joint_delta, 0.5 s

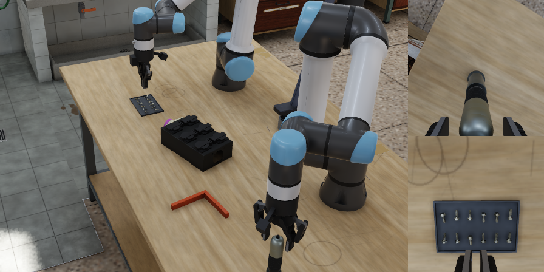R joints -14 -5 132 128 90 -14, 460 -379 871, 2 1 -100, 0 100 1, 8. L joints -48 3 107 109 90 -18, 486 692 975, -1 0 -100, 50 -87 0, 57. Camera 1084 1538 1946, -35 -76 -55, -91 41 2

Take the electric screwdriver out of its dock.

R500500500500500500501 L500517533551500499500
